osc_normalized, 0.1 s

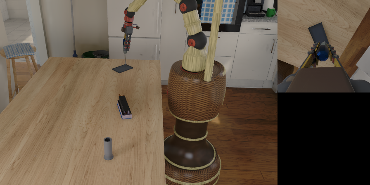R 531 -363 163, 11 9 -99, 45 -89 -3, 29. Base. Camera 329 1735 944, 4 -87 -49, -100 -5 1

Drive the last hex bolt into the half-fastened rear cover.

[-0.007, -0.003, -0.005, 0.000, 0.000, 0.000, 0.78, 0.000, 0.000, 0.000]
